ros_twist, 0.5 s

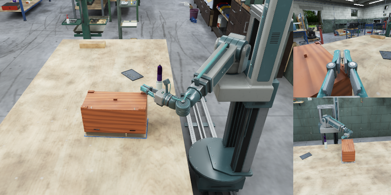R 538 228 209, 81 -58 11, -59 -81 0, 6. Base. Camera 527 1374 899, 0 -84 -55, -100 0 0

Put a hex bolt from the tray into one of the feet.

twist: {linear: {x: 0.000, y: -0.001, z: -0.013}, angular: {x: 0.00, y: 0.00, z: 0.00}}
gripper: {position: 0.006}
cmd_vel: {linear: {x: 0.000, y: 0.000}, angular: {z: 0.000}}
